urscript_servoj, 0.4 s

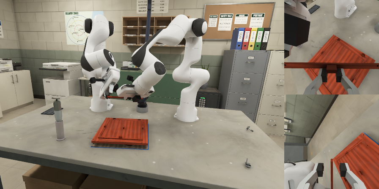R joints 7 -7 23 141 -149 10 40, 485 -89 264, 76 30 -57, -32 -60 -73, 32. L joints 6 4 27 135 59 57 38, 422 3 234, -36 -65 -67, -77 61 -18, 17. Camera 1290 263 494, -95 -20 -25, -21 98 3
servoj([0.1193, -0.1301, 0.4061, 2.4621, -2.6030, 0.1747, 0.7066]) # right
rq_move(152) # right
servoj([0.0975, 0.0715, 0.4632, 2.3488, 1.0296, 0.9922, 0.6654]) # left
rq_move(202) # left

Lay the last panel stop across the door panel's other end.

servoj([0.0636, -0.2418, 0.3822, 2.5015, -2.5327, 0.1839, 0.6543]) # right
servoj([0.1068, 0.0677, 0.4701, 2.3575, 1.0189, 0.9685, 0.6623]) # left
rq_move(255) # left
